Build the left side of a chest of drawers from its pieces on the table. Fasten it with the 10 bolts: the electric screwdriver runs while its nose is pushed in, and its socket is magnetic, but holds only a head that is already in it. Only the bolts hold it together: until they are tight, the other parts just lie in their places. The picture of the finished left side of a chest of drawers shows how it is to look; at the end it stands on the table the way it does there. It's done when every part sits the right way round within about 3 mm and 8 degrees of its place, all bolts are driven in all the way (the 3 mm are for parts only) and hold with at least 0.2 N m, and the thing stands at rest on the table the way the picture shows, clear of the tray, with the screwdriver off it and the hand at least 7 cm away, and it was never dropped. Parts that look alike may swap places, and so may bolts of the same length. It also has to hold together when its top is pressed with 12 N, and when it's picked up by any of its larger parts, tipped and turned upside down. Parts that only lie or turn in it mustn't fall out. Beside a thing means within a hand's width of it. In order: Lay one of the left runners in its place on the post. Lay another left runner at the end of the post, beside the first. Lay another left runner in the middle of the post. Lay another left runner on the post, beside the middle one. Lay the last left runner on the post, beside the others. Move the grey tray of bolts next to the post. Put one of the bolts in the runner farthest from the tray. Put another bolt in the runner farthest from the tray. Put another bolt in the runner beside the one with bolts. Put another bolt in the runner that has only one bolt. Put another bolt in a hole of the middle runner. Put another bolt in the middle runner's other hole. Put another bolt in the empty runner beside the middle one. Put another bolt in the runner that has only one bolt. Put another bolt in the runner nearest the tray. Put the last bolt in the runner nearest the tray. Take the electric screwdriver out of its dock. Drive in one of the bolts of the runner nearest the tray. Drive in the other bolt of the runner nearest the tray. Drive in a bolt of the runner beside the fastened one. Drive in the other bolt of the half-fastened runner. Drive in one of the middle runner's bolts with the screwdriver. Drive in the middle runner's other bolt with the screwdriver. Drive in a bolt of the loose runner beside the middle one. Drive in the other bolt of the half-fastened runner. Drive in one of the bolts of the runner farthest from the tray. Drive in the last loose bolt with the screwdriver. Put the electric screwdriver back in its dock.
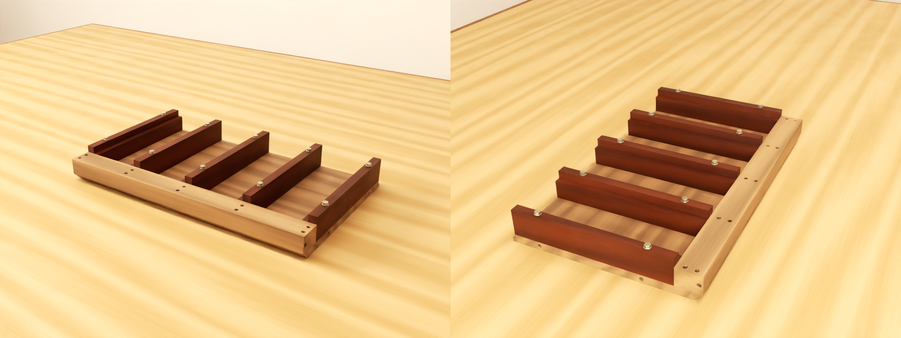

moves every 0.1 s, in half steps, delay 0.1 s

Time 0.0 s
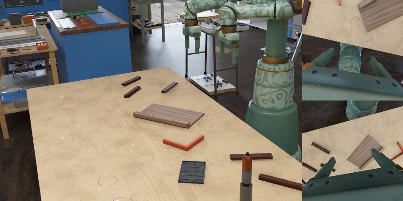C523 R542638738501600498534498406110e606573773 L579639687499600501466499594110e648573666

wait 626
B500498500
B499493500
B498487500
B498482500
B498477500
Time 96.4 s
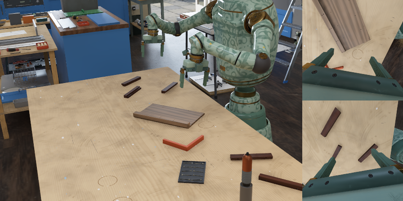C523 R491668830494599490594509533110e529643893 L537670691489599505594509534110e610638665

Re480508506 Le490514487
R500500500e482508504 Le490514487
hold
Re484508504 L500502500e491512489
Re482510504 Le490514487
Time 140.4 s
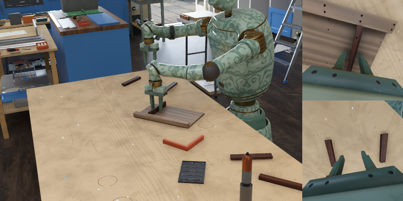C523 R483683839502600500590498456052e522649897 L494706719499600502416498554038e559650689

R435528534500512500500 L509432511518522496500
R427538540500514503500 L511444517530534496500
R425548541500516503500e494538477 L513458518537542497506
R428556538501516501500 L514462517538544498500
R439562530501514501500 L516464521541544501500
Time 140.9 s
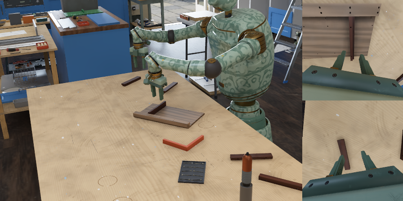C523 R465694849503600500584497445052e521657892 L496694723505596526435483574044e561647686

R458566523500510503500 L517464523542544506500
R476560516500506503500 L518464521542542508500
R489544509 L518462521542540511500
R496524501 L518464521542538514500
R500508500 L518462521544536515500
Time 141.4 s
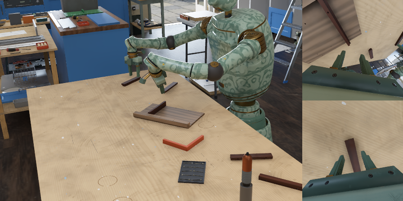C523 R459707852502600499581498441052e521663888 L501684730514578561473444578044e563650684

L520462523544534518500
L520462523544532521500
L520462523545530522500
L521458524545528522500e504532510
L521460524537522520500e503542520
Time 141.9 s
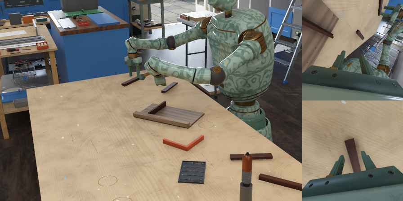C523 R459707852502600500581498441052e521663888 L505673737522552583506415552044e565657685

L518468518524512513500e503540520
L513478513513504507500
hold
hold
hold
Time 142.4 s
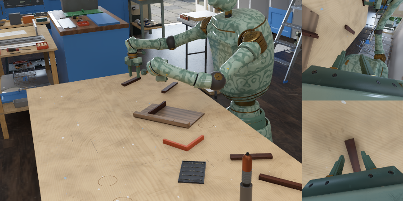C523 R459707852502600500581498441052e521663888 L507670739522546586512411544044e566662687

hold
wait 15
R503502500
R501510499
R500518500
R501520501
